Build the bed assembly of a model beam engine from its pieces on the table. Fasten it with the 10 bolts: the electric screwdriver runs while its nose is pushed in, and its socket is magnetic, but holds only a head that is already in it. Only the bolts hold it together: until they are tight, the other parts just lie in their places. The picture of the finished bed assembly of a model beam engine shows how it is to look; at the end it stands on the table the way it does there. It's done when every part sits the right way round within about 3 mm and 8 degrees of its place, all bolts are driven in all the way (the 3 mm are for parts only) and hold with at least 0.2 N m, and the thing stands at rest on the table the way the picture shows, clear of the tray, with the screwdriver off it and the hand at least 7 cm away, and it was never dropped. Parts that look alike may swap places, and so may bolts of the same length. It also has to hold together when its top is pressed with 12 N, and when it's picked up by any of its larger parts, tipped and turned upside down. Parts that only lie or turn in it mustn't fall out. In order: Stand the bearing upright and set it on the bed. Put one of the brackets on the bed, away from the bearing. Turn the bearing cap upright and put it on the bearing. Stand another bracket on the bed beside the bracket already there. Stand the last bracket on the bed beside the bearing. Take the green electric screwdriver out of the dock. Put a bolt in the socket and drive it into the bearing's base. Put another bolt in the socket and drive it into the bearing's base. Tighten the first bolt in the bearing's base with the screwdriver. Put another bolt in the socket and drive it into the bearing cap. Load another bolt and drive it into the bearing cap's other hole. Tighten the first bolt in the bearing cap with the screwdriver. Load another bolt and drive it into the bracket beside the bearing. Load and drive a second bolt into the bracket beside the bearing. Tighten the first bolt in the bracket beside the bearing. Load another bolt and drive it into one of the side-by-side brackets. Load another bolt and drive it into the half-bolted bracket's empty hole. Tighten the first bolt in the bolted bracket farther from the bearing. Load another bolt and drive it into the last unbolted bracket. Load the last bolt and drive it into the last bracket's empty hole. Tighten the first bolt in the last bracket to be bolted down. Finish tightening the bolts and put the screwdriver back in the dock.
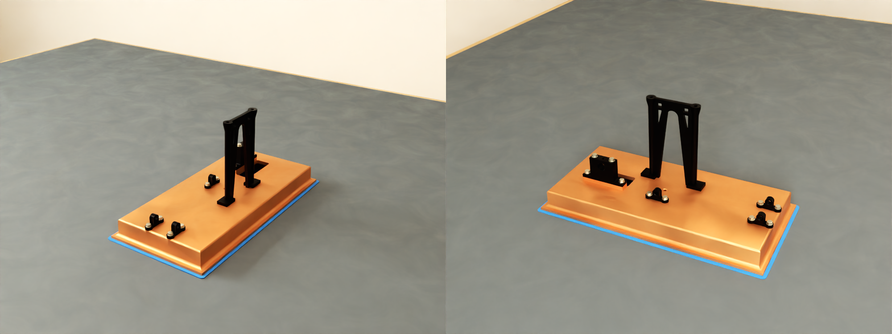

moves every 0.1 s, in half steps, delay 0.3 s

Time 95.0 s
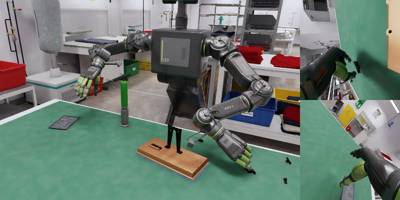C521 R428599517486598483472480406096t515488623i521606624m504606625r487607622l472604602e416566620 L588632433572567517478500598024t515480624i515426625m506456574r490460566l479461559e614581483

R498520524512514488500
R499512516508508491500
hold
hold
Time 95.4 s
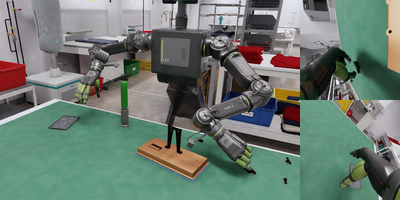C521 R427605523496600496458495409096t515488623i521606624m504606625r487607622l472604602e416565621 L588632433572567516478500598024t515480624i515426625m506456574r490460566l479461559e614581483

hold
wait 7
L504502501
L508504501
L510506502
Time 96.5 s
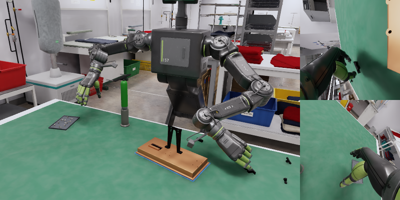C521 R427607525500600500455500411096t515488623i521606624m504606625r487607622l472604602e416565621 L588632433572567516478500598024t515480624i515426625m506456574r490460566l479461559e614581483

L510506502
L508506499
L508506499
R500498502 L508506501
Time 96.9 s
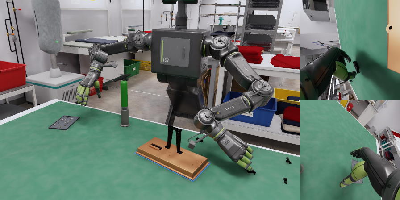C521 R427607525500600500455500411096t515488623i521606624m504606625r487607622l472604602e416565621 L590634433572567517478500598024t515480624i515426625m506456574r490460566l479461559e615581484

L510506502
L510506502
L506508501
L504510501
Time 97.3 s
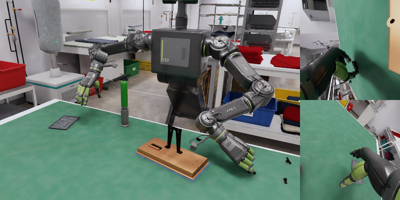C521 R427607525500600500455500411096t515488623i521606624m504606625r487607622l472604602e416565621 L591635433572567517478500598024t515480624i515426625m506456574r490460566l479461559e616582484

L502510500
L500510502
L500510502500500500500
L502498502
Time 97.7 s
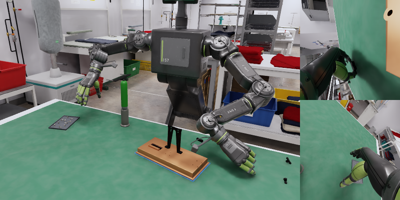C521 R427607526500600500455500411096t515488623i521606624m504606625r487607622l472604602e416565621 L593638433572567517478500598024t515480624i515426625m506456574r490460566l479461559e616582485

L502498502
Lt501500500
hold
hold
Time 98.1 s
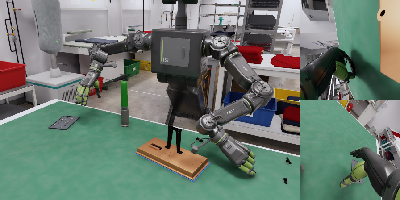C521 R427607526500600500455500411096t515488623i521606624m504606625r487607622l472604602e416565621 L592638433572567517478500598024t514480624i515426625m506456574r490460566l479461559e616583485

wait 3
Lt501499500i500501500
Lt501495500i500505500
hold
Li500505500
Lt500498500i500502500
Lt501494499i501506499m500500499
Lt501490498i501511498m500500497r500500497l500500498
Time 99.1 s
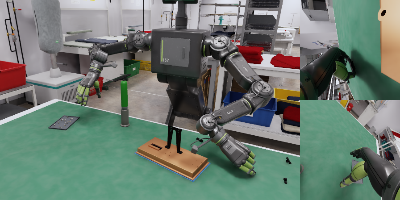C521 R427607526500600500455500411096t515488623i521606624m504606625r487607622l472604602e416565621 L592638433572567517478500598021t514479625i515428626m506457574r490460566l479461559e616583485

Lt502487497i502513497l501500497
Lm500500497
Lm500500497r500500497l501499498
Lm500500497l500500498
Lm500500497r500500497l500500498
Lm500500497r500500497l500500498
Lm500500497l500499498
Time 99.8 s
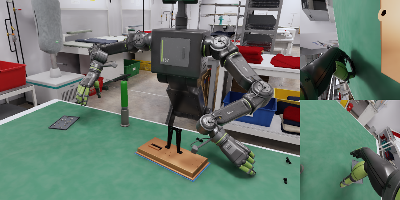C521 R427607526500600500455500411096t515488623i521606624m504606625r487607622l472604602e416565621 L592638433572567517478500598021t515479624i515428626m506456569r491460562l479460556e616583485

L502496500m500500497r500499497l500499498
L502482500497498504500m500500497l500499498
L504470503494496509500m500499498l500499498
L505474505487492518500r499499499
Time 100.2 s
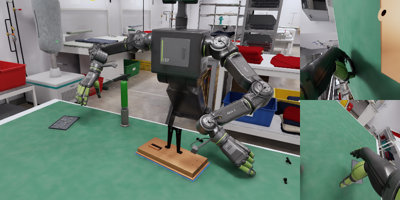C521 R427607526500600500455500411096t515488623i521606624m504606625r487607622l472604602e416565621 L592638433572567517478500598021t515479624i515428626m506456566r491460559l479460554e616583485

L508482503481488525500m500499499
L508488503481486527500r499498499
L508490503481486527500
L508492503481486527500
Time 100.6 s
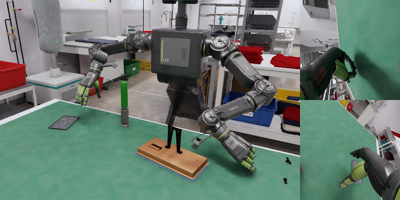C521 R427607525500600500455500411096t515488623i521606624m504606625r487607622l472604602e416565621 L593634433564575515473504596022t516479624i515428626m506456563r490459557l478458551e621581487

L506492503481488527500
L506494503481488527500
L505494505481486527500
L505494505479486527500
